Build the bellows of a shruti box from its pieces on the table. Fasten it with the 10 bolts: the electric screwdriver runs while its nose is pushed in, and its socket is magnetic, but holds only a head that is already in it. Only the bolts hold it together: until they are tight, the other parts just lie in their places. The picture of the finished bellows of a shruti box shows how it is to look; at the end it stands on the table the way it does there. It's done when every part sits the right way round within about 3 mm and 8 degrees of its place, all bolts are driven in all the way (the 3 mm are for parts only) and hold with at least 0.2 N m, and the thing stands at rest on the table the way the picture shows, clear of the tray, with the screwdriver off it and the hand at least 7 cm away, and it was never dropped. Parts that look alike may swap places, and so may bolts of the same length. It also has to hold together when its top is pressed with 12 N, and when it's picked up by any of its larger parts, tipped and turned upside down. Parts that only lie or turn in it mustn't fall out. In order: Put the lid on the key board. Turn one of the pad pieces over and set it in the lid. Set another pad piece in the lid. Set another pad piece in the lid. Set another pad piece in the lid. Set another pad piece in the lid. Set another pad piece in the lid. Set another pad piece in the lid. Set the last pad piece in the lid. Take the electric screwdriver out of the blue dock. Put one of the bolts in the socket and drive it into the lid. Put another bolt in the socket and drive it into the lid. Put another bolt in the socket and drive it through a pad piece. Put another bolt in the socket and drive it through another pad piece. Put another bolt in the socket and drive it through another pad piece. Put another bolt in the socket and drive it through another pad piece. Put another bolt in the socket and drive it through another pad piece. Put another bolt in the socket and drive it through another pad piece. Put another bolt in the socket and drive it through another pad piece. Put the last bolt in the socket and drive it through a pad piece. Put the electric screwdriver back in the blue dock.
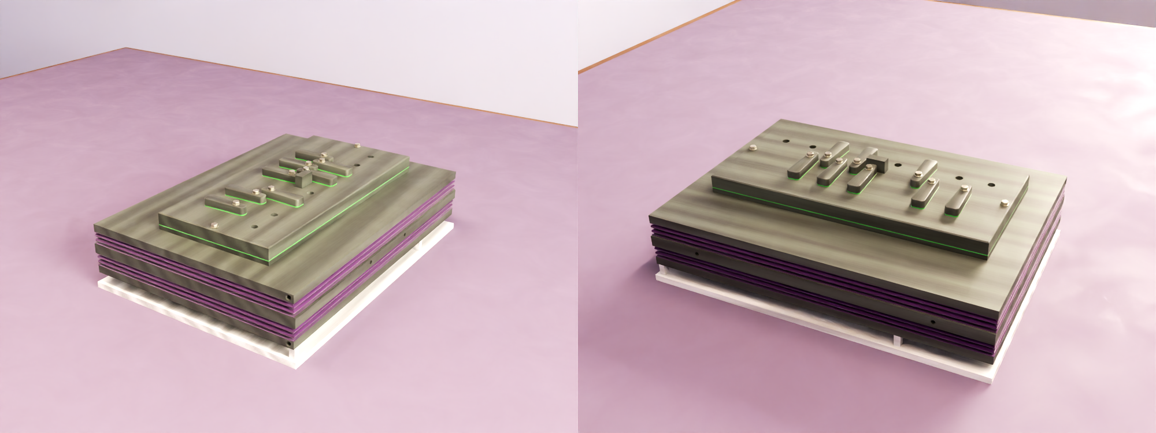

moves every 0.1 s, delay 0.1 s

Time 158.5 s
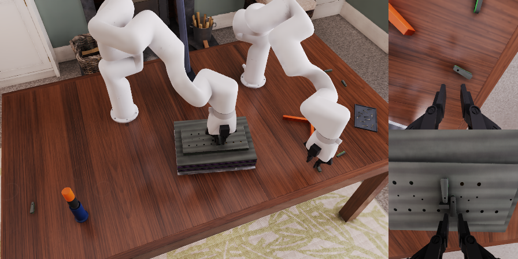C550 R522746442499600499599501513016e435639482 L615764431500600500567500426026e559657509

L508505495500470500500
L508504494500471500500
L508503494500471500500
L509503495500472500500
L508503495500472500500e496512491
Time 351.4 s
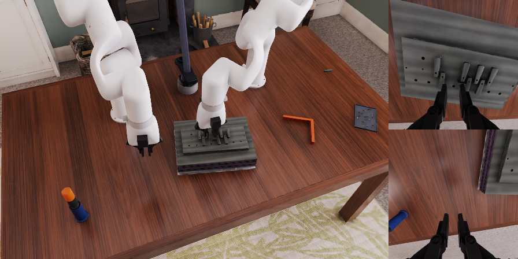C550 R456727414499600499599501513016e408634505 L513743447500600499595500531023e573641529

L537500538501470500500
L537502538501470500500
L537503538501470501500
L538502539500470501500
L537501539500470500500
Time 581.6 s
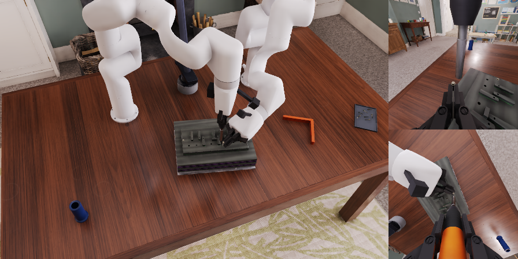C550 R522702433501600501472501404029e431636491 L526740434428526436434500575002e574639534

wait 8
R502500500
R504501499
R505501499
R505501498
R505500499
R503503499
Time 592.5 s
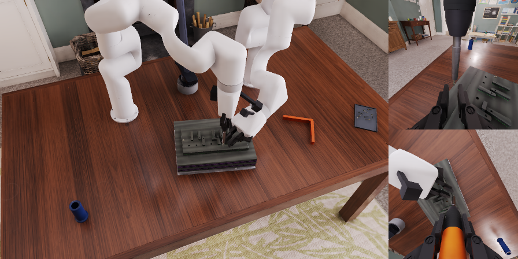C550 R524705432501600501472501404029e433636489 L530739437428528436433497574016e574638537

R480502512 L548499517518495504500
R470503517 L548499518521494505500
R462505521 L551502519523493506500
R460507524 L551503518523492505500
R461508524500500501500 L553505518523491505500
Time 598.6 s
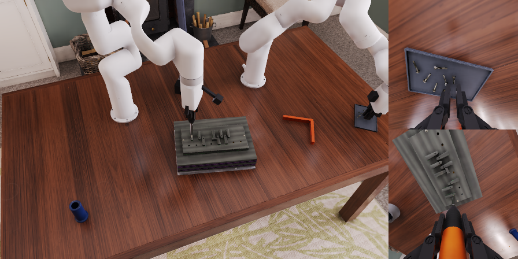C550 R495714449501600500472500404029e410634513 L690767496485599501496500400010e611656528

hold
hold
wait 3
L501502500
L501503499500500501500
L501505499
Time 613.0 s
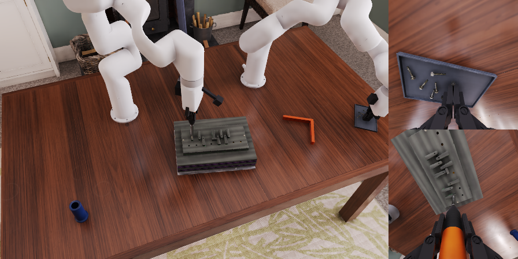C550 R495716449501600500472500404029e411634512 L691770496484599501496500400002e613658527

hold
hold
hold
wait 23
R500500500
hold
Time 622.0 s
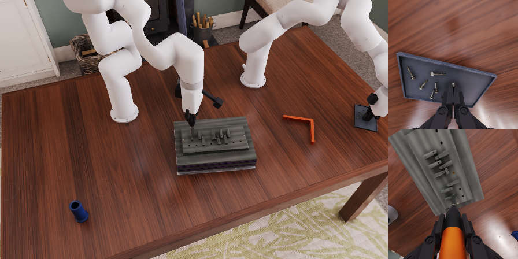C550 R495719449501600500472501404029e411634512 L691770496484599501496500400002e613658527

R499499500
R499501500
R500502500
hold
R500501500
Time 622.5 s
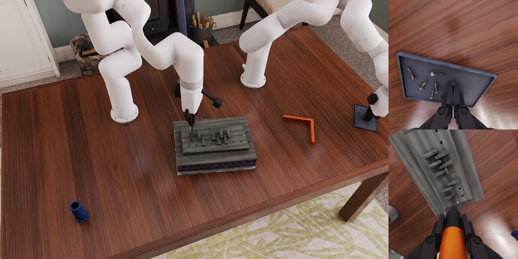C550 R495718449501600500472501404029e411634512 L691770496484599501496500400002e613658527

R500501500
hold
R500502499
R500499500
hold
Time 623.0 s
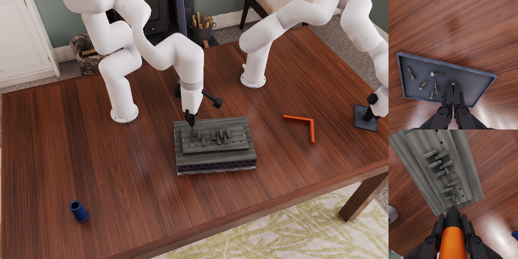C550 R495719449501600500472501404029e411634512 L691770496484599501496500400002e613658527

hold
hold
hold
hold
R500500500
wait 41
R500502500
R499503500
R499504500
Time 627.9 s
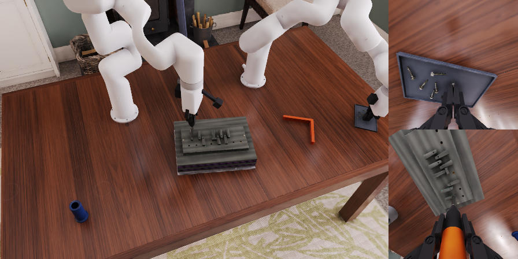C550 R495719449501600500472501404029e411634512 L691770496484599501496500400002e613658527

R498504501
R498504501
R498505501
R498505501
hold
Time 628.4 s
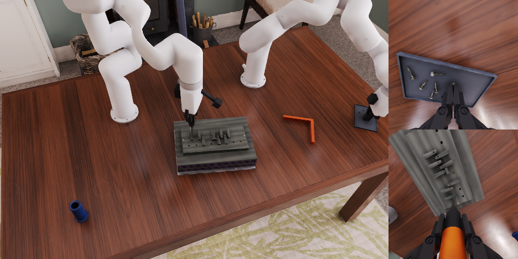C550 R495719449502600500472501404029e411634512 L691770496484599501496500400002e613658527

R498505501
hold
hold
R498506501
hold
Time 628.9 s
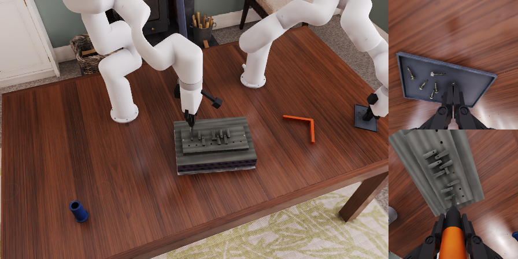C550 R495719449502600500472500404029e410634512 L691770496484599501496500400002e613658527

hold
hold
hold
R498506501
hold
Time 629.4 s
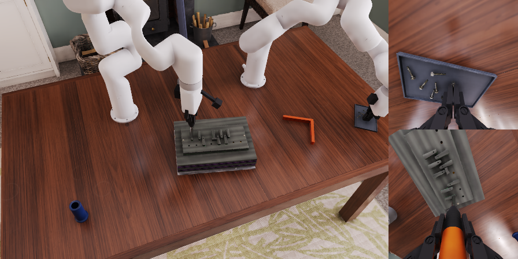C550 R495720449502600500472500404029e410634512 L691770496484599501496500400002e613658527

hold
hold
R498506501
hold
hold
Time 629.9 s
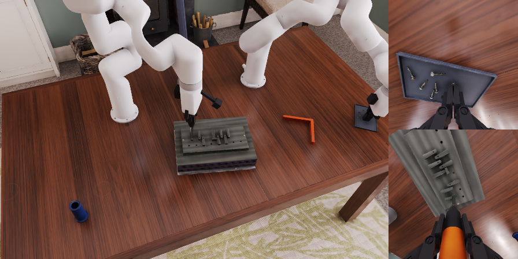C550 R495720449502600500472500404029e410634512 L691770496484599501496500400002e613658527

hold
hold
hold
hold
hold
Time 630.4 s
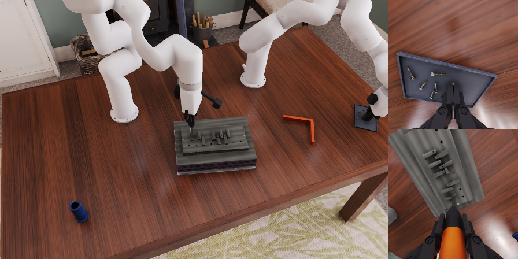C550 R495720449502600500472500404029e410634512 L691770496484599501496500400002e613658527

hold
hold
hold
hold
hold
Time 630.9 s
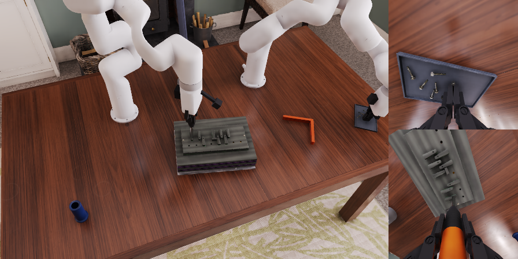C550 R495720449502600500472500404029e410634512 L691770496484599501496500400002e613658527

hold
hold
hold
hold
hold
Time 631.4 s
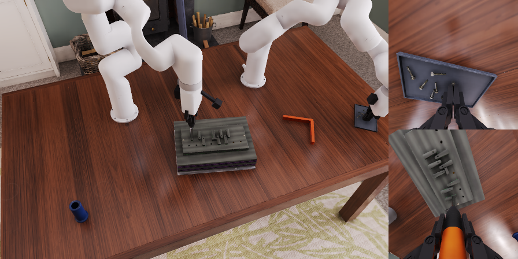C550 R495720449502600500472500404029e410634512 L691770496484599501496500400002e613658527

hold
hold
hold
hold
hold
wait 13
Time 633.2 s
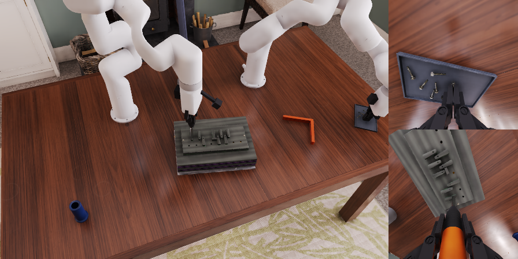C550 R495720449502600500472500404029e410634512 L691770496484599501496500400002e613658527

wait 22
R498505501
hold
R498506501
hold
hold
hold
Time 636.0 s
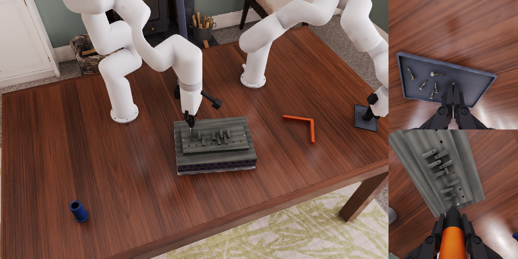C550 R495720449502600500472500404029e410634512 L691770496484599501496500400002e613658527

R498506501
hold
hold
hold
R498506501
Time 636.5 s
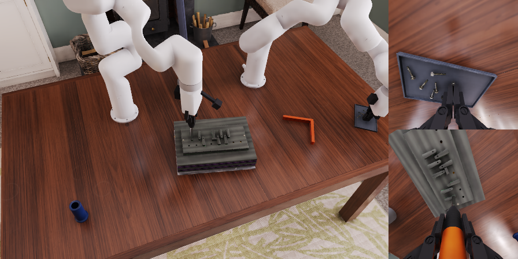C550 R495721449502600500472500404029e411634512 L691770496484599501496500400002e613658527

hold
hold
hold
hold
R498506501
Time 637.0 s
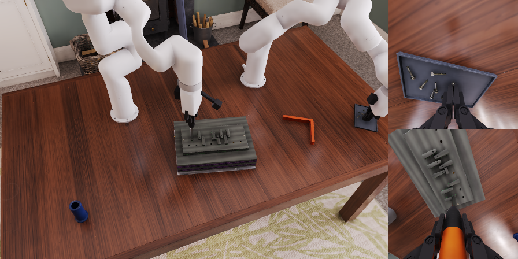C550 R495721449502600500472500404029e411634512 L691770496484599501496500400002e613658527

hold
hold
hold
hold
R498506501
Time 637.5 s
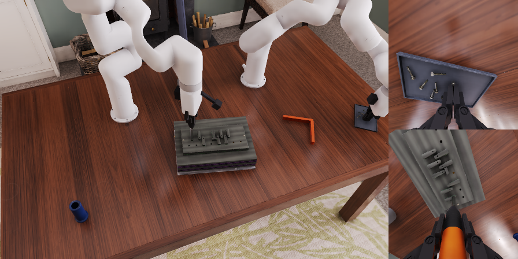C550 R495721449502600500472500404029e411634512 L691770496484599501496500400002e613658527

hold
hold
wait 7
R498506502
hold
hold
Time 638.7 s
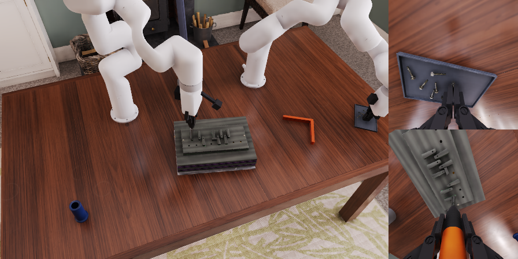C550 R495721449502600500472500404029e411634512 L691770496484599501496500400002e613658527

R498506501
hold
hold
hold
hold
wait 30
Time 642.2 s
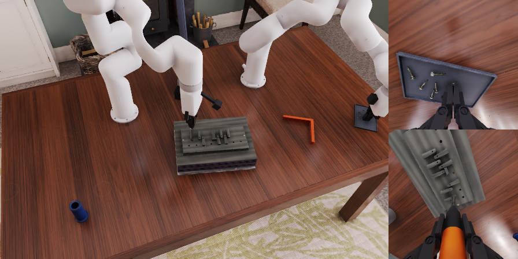C550 R495721449502600500472500404029e411634512 L691770496484599501496500400002e613658527

hold
hold
hold
hold
hold
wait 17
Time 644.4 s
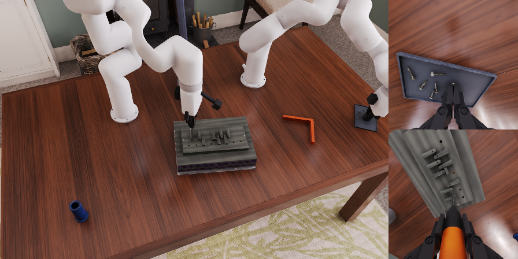C550 R495721449502600500472500404029e411634512 L691770496484599501496500400002e613658527

hold
hold
hold
hold
hold
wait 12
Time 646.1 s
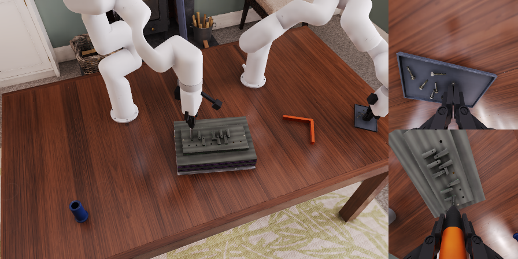C550 R495721449502600500472500404029e411634512 L691770496484599501496500400002e613658527

hold
R498505501 L500499500
R498504501 L500497500
R499503501 L498492499500501500500
R499501500 L493486497499503501500
R500498500 L485481494497508503500
R501494499 L474479492495514506500
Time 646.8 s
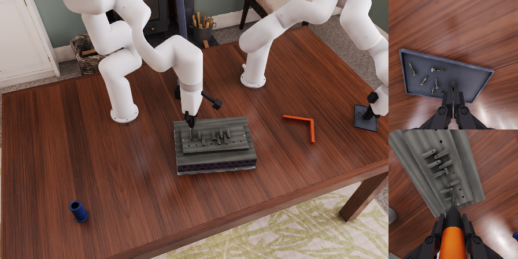C550 R495721449502600500472500404029e411634512 L690768496484599501495500400002e611656528

R505488497500502500500 L462480489493518508500
R512480494500505500500 L452481485491521509500
R521476490500508500500 L447483482490524509500
R528478487500511501500 L448485483489524509500
R535477484500513500500 L448486483487523509500
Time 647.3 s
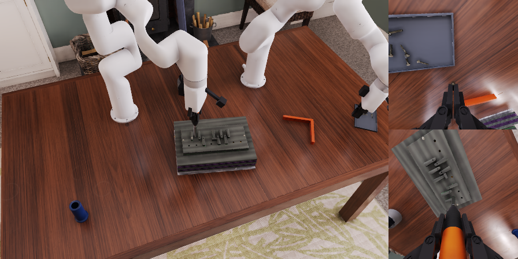C550 R499714447501600500466501406029e414634509 L670757489471595495463484408002e603648534

R539477483500515500500 L448487483486523509500
R536480483500514500500 L449489483486523508500
R530482487500512500500 L450489482485523508500
R520486491500509499500 L449489482484522508500
R511491495500505499500 L447491483483521507500
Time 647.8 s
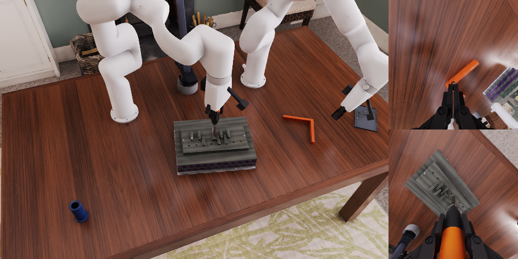C550 R517704439500600500444500417029e426634496 L643750480454588488434457438002e596642539

R505496498 L447492484482520507500
L447493483481520507500
L448493483481519506500
L448494481480519505500
L449495480479518505500
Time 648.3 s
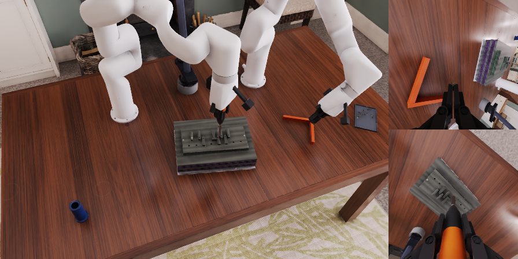C550 R520701438501600500441501420029e428635494 L615746470439577481425436483002e589639543

L446495481478518505500
L447494482478516504500
L448494482478515504500
L447495482477515504500
L447495482476515504500
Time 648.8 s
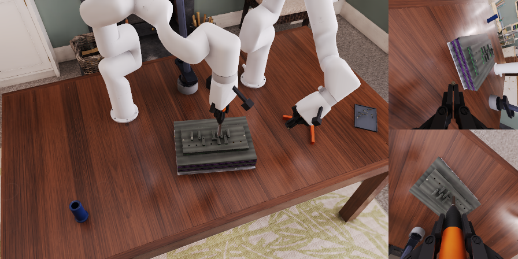C550 R520701438501600500441501420029e428635494 L591744461428565475430433527002e585637543

L449495483475513504500
L450495484475512503500
L448495484475512503500
L446495483474511502500
L446497482474510502500
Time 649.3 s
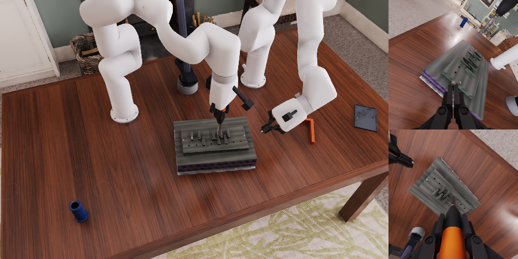C550 R520701438501600500441501420029e428635494 L565741452418549470446451569002e582638540

L449497481474508502500
L450497481475507502500
L454499484478506501500
L461501487483504501500
L471502490490502501500
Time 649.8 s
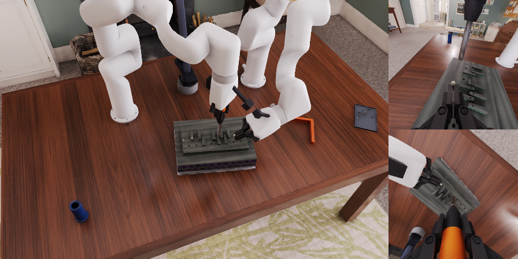C550 R520701438501600500441501420029e428635494 L535739441411530466462491592002e582641532

L480502493495501500500
L489500496498500500500
L495500499
hold
L499500500
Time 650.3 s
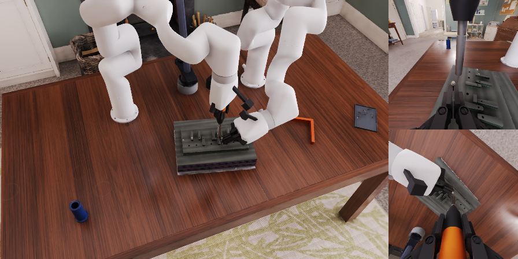C550 R520701438501600500441501420029e428635494 L526740438410526465464500593002e582643528

hold
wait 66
R501500499
R503501498
R504502498
R505501498
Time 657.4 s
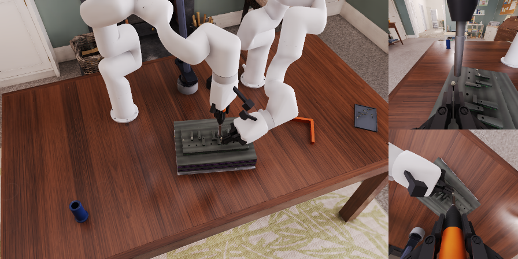C550 R520702438501600500441501420029e429635493 L526740438410526465464499593002e582643528

R506501498
R504502498
R502504499
R500503500
R500503500
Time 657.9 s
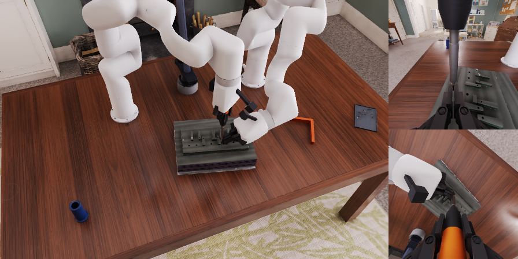C550 R522703437501600500441501420029e430635492 L526740438410526465464499593002e582643528

R500501500
R500500500
R499501500
R500501500 L500499500
hold
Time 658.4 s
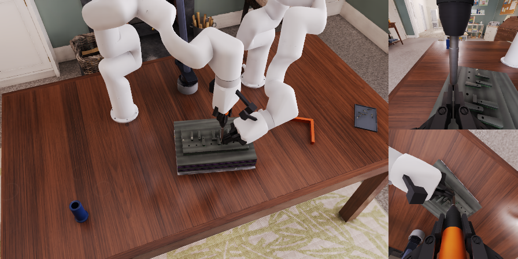C550 R523704437501600500441501420029e430635492 L526740438410526465464499593002e582643528

R500499500 L500500500
hold
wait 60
R500499500500494500500
R500499500500487500500
R500500500500498500500
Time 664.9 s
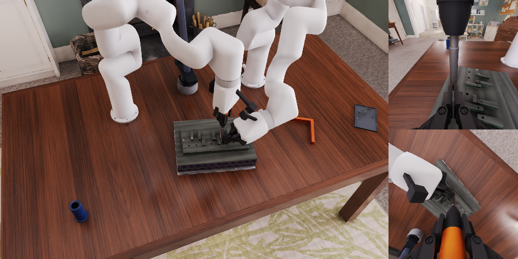C550 R523704437501600500445501416029e430635492 L526740438410526465464499593002e582643527

R500500500500519500500
R500500500500533500500
R500500500500537500500 L500499500
R500500500500538500500
R500500501500538500500
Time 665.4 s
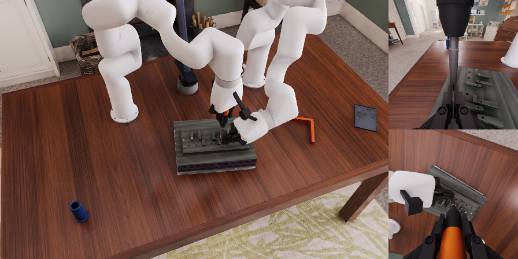C550 R523705437501600500416501446029e430635492 L526740438410526465464499593002e582643528

R500499501500538500500
R500499501500539500500
R500499500500539500500
R500499500500538500500
R500499500500524500500
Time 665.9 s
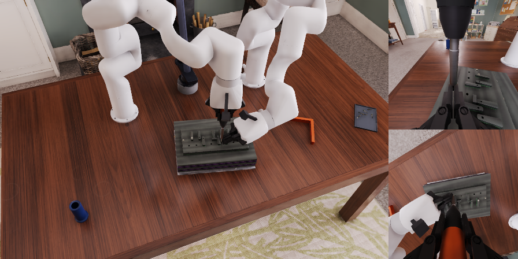C550 R522705437501600499401501512029e430635492 L526740438410526465464500593002e582643528

R500500500500507500500
R500500500500495500500
R500501500500492500500
R500500500500494500500
R500499500
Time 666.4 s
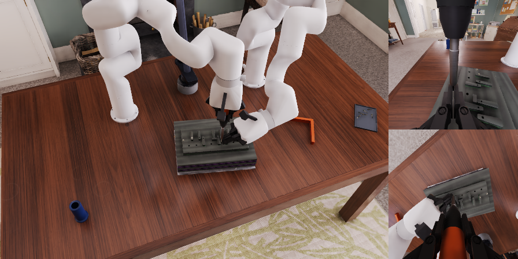C550 R523705437501600498402501519029e430635492 L526740438410526465464499593002e582643528

hold
hold
R500499500
hold
hold
hold
hold
hold
hold
hold
R500499500
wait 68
L500501500500500500514
L500501500500500500510
hold
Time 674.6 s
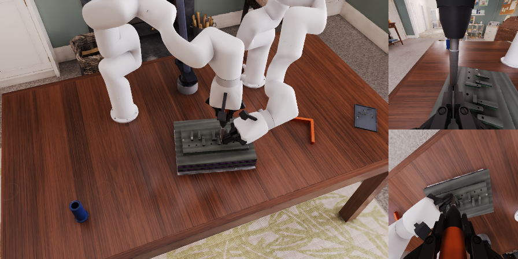C550 R522705437501600498402501518029e430635492 L526740438410526465464500593002e582643528

L500500500
hold
hold
hold
L502500501
L504500502
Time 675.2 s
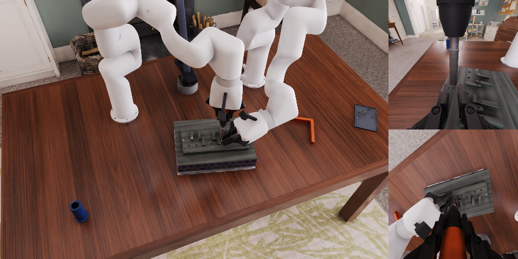C550 R522705437501600498402501518029e430635492 L526740438410526465464499593016e582643527

L513500505500500499500
L522499508501500497494
R495501503500502500500 L535499511501500494500
R488503507501505500500 L541498515502501492500
R478505513500511500500 L549499516502500489500
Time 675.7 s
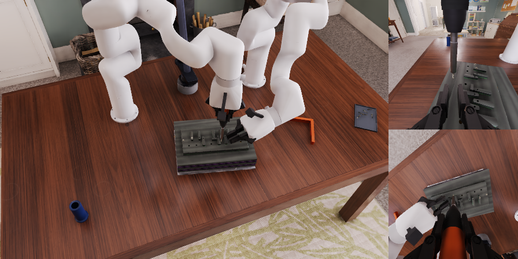C550 R522705437501600499402501519029e430635493 L534740442411530465464500593013e582641532

R470508518500516500500 L553501518503500488500
R466509522500517500500 L552502519503501487500
R464511523501517501500 L553503520504501487500
R473511518501513500500 L550503519503502487500
R482512512500509500500 L553506519503501486500
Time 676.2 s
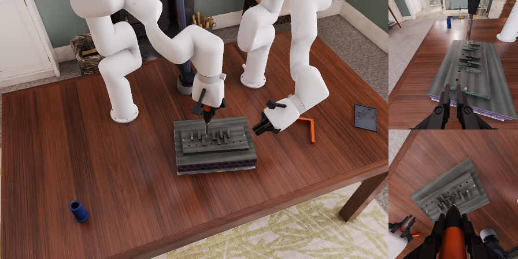C550 R507709446500600499410501543029e418633505 L560740451420550467464503593010e580637543

R492510506500504501500 L552506517503501486500
R497506503 L553506517504501487500
R500503501 L553506516504502487500
L553506517504502487500
L552506517504502486500
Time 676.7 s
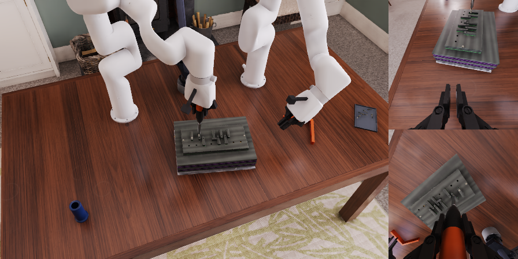C550 R502714450500600499414500550029e415634509 L584743460431567471466506594010e580636547

L553506517504501486500
L552506518504502486500
L551506519504502487500
L552507520504501487500
L552507518503501487500
